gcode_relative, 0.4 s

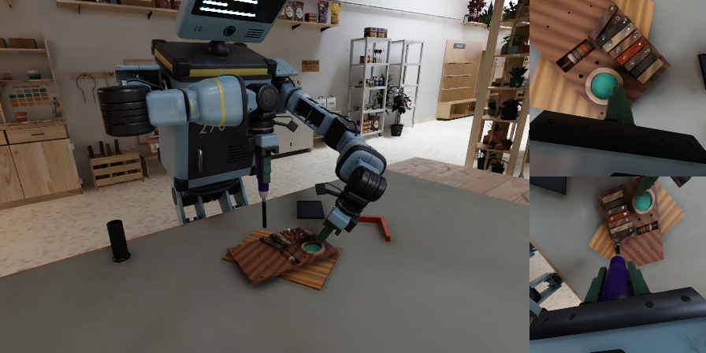R 375 -33 220, 0 0 -100, 98 -18 0, 34. L 490 75 44, -46 -27 -85, -50 86 0, 0. Base. Camera 1022 -445 472, -80 51 -31, 55 83 -3

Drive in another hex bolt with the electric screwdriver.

T1 G91 G1 X0.0 Y0.0 Z0.0 A0.0 B0.0 C0.0 S20.2
T2 G91 G1 X0.0 Y0.0 Z0.0 A0.0 B0.0 C0.0 S0.2
